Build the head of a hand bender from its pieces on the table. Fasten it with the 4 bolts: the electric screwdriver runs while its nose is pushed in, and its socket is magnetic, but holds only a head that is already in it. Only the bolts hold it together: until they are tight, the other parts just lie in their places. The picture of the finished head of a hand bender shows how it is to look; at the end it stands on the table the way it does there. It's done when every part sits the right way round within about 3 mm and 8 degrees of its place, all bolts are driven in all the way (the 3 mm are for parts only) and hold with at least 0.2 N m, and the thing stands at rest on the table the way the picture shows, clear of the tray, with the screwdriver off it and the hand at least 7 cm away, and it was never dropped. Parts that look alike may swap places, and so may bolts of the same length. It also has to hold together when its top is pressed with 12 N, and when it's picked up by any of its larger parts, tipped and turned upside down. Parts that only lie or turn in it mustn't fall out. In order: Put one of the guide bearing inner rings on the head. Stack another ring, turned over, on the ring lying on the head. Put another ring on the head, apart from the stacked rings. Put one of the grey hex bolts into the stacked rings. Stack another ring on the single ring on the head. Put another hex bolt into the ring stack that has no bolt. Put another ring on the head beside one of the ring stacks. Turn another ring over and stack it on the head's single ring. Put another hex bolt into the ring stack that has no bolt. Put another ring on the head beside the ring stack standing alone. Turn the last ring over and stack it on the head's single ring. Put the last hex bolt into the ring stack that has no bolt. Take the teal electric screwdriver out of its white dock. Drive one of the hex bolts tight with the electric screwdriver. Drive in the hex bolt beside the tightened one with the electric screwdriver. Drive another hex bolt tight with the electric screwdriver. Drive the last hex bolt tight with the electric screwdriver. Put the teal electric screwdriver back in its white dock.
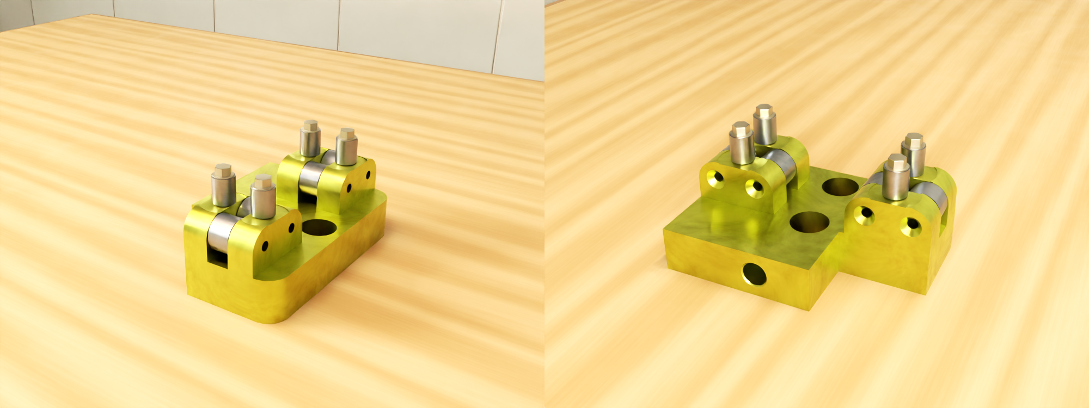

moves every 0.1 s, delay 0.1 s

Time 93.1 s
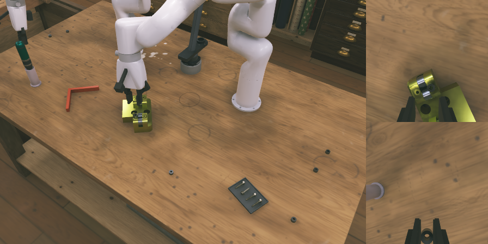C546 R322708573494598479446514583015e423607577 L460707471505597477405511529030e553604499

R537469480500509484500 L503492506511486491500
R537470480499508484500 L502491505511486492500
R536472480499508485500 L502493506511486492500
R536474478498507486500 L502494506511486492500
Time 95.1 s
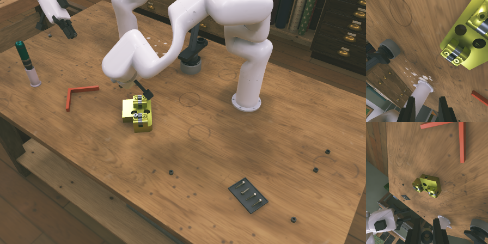C546 R395676532554566448516553583015e463615568 L462691485508569572425552459030e548610482

R530503481492504493500 L501493505511484500500
R531503481492504493500 L501492506510484501500
R532504480491503494500 L500492505510483501500
R531504481491503495500 L499493503510483501500
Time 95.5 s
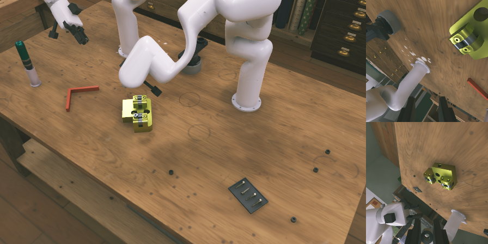C546 R408678524558554438527559576015e472619568 L462687488489557582435558451030e553607485

R531505481491503494500 L500493505511484501500
R530504482492504495500 L499493505510484502500
R530504483492503495500 L500493505509483503500
R530502483492503497500 L498492505509483503500
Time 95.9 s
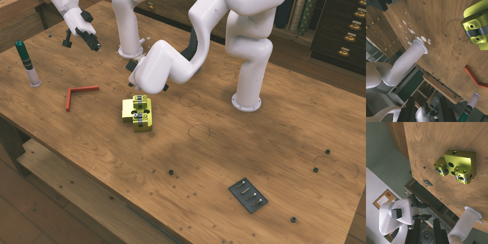C546 R421679516559541430534565567015e484626572 L462684490468544584446565446030e558604491

R533503482492502497500e529516531 L496492507509483503500
R531502482494502498500 L490494510508485502500
R527502483496502498500 L483496514506489502500
R522501485 L482498516503494501500
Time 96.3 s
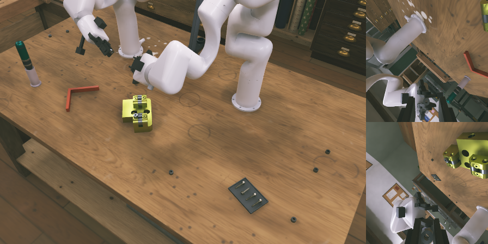C546 R434680509559531425539570560015e495632583 L460681492447533578457570442030e562602499

R515501490 L487499511
R508500494 L492499506
hold
hold
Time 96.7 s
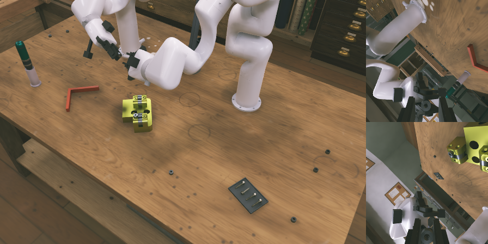C546 R441681504558529424540571558015e499636591 L454681497443530576460571442030e562602500

hold
hold
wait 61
L497500503
L493500506
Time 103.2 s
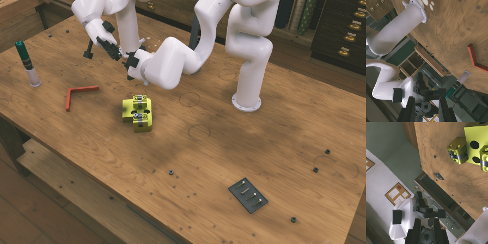C546 R441681504558530424540571558015e499636592 L454681497443530576460571442030e562602501

L490500509
L490500508
L492501507500499500500
L493501505
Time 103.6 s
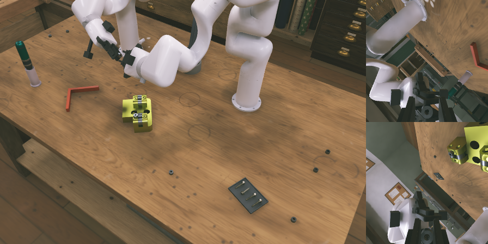C546 R441681504558530424540571558015e499636592 L450680500443530577460571442030e560602500

L495501503
hold
hold
L500500500500500500478
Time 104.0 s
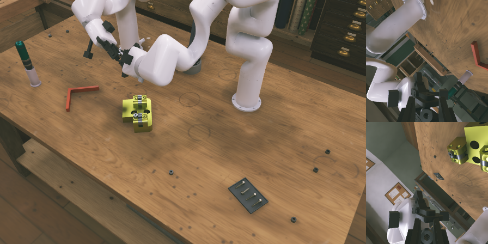C546 R441681504558530424540571558015e499636592 L448681501443530576460571442030e560603499

hold
hold
hold
hold
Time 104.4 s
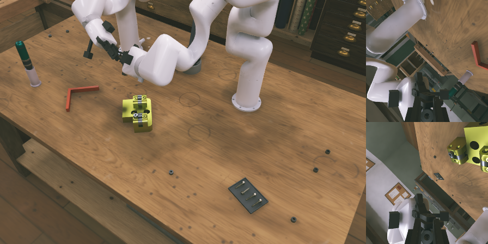C546 R441681504558530424540571558015e499636592 L448681502443530576460571442016e560603499

hold
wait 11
R500500501500500500514
R500500501500500500513
hold
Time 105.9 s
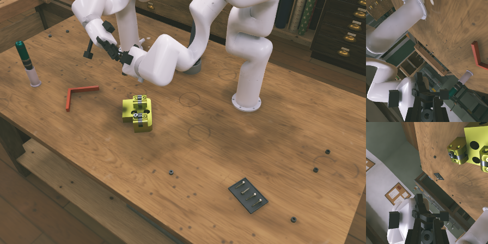C546 R441681504558530424540571558015e499636592 L448681502443530576460571442015e560603499

hold
R500500500
hold
hold
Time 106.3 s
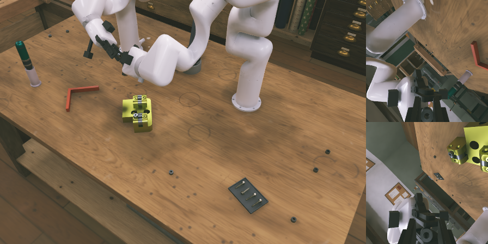C546 R441681504558530424540571558028e500636592 L448681501443530576460571442015e560603499

R498500501
R494500504
R488500509
R481500514
R478500515
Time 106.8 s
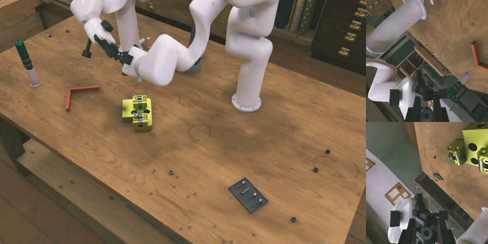C546 R438681506558530424540571558028e498635589 L448681501443530576460571442015e560603499

R479500514
R483500511
R488500508
R494500504
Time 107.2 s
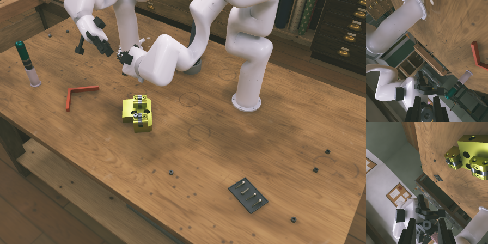C546 R430681512557530424541571558028e492630580 L448681501443530576460571442015e560603499

hold
hold
hold
hold
hold
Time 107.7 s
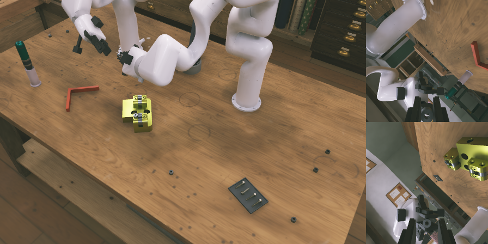C546 R429681513558530424540571558028e490629578 L448681501443530576460571442015e560603499

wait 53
R498500500500500500505 L500500500500501500500
R494501503501500501500 L501502498498503500500
R488503508503500501500 L502504496495505499500
R478506515506500502497 L503506493491508497500
R470509520508500503500 L503508491488511495500
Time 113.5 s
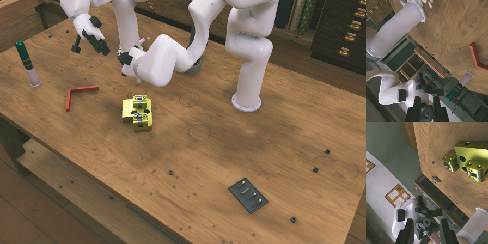C546 R426681514557532424540570559033e488628576 L449682501446533577458569441015e559603498

R465511523509500504500 L503508489487512495500
R463512524510499505500 L504509489487512495500
R462511525510499506500 L505509489486512494500
R463511524510499506500 L505509490486512494500
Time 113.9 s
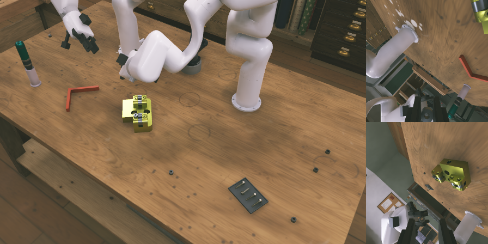C546 R412686523555544429536564567030e475622567 L450685497461550578452561437015e557604494

R462511525511499507500 L504509490485511495500
R462511526511498507500e469488497 L504509489485510495500
R462511527510498507500 L503508489485510494500
R462512527510498508500 L503508489485510494500
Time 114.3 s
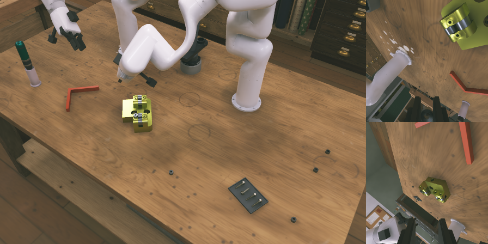C546 R396690534551558437530557576030e461617563 L452689492478568570446552433015e554605492

R464512527510498509500 L504509489485509494500
R465512529510498510500 L504509488485509494500
R468512531509498510500 L504509489485509494500
R469512533509498510500 L504510490484509494500
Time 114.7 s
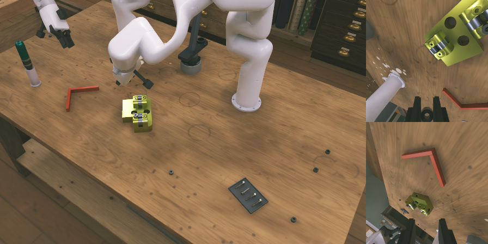C546 R381695546545572447521550584030e450613563 L454693487493583556441542431015e551606491

R471513534509497510500 L504509490484508495500
R473513535509497511500 L504509489484507495500
R475512536509497512500 L504509487483507494500
R474512539509496513500 L503509488483507494500
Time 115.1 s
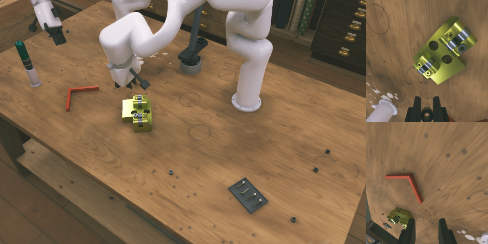C546 R368701560536583457511542590030e443613563 L456697482506593536436531430015e549607491

R477512540508496512500 L503509488483506494500
R480513541507496513500 L504508487483505495500
R483513543507495513500 L505508488483506494500
R484512545507495514500 L505508488483505494500
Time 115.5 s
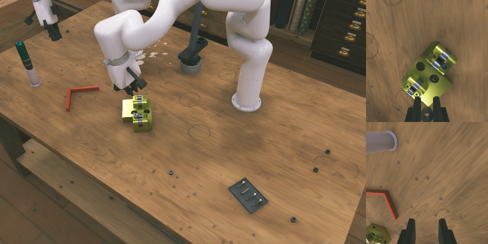C546 R358706577522592468499533594030e439613561 L457701477517598512432520430015e546607492

R486512549507495514500e496498503 L504509488482505494500
R488512550506495514500 L504510488482504495500
R490512550505494515500 L504514489482504495500
R491512550505493516500 L504519489484503495500
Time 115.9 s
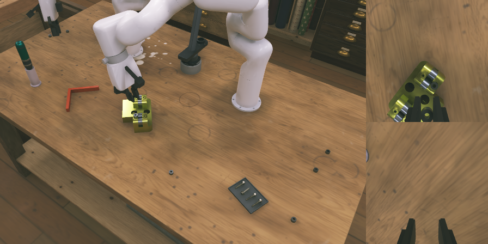C546 R352711596506597477486524596030e436612563 L459704472525596486428508431015e543608494

R492512552505493516500 L503524494489502497500
R491511551504494516500 L503525498494501498500
R492512551504493516500 L501519499
R492513550503493516500 L501512500499500500500
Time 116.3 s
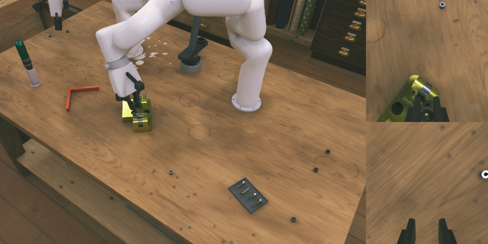C546 R348715618486597482472514595030e431608571 L460713468529591470426501432015e539611493

R493513550503493516500 L500505500
R494514545502493514500
R496517533501495511500
R497520520501497507500
